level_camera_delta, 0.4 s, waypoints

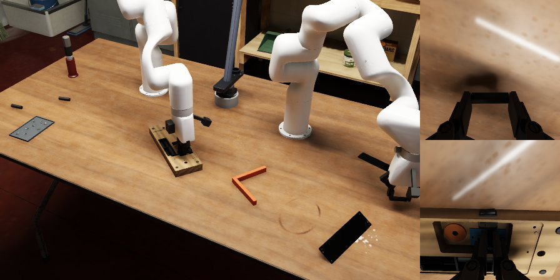R -98 1004 1353, -1 100 0, 43 1 -91, 7. L 591 997 1103, 0 100 0, -99 0 11, 48. Camera 1049, 0 58 81, 100 0 0

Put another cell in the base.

R500498500500500500513 L500500500500500500494
